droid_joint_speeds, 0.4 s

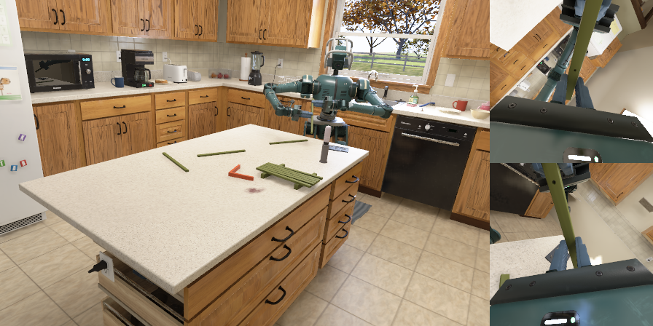R joints 83 61 -102 84 1 68 16, 477 -188 197, -3 100 -8, 57 8 82, 17. L joints 70 23 -82 108 -57 9 -104, 381 -171 264, 0 -100 0, 58 0 82, 17. Torso joints 321. Base. Camera 2721 -383 630, -93 -9 -34, -12 99 6

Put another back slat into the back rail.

[0.00, 0.00, 0.00, 0.00, 0.00, 0.00, 0.01, 0.67, 0.00, 0.00, 0.00, 0.00, 0.00, 0.00, 0.00, 1.00, 0.000, 0.000, 0.000, 0.000]
